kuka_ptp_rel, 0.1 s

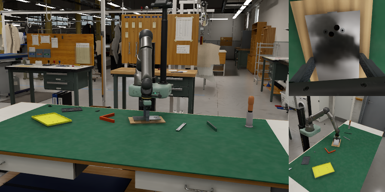R joints -18 48 -1 105 1 27 83, 524 146 26, 1 0 -100, 92 38 1, 91. Torso joints 534. Base. Camera 2295 562 532, -95 -23 -20, -24 97 1

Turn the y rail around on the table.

PTP_REL {A1 0.54, A2 -0.25, A3 0.69, A4 0.07, A5 -1.07, A6 0.17, A7 -2.37}
GRIP(81.3)
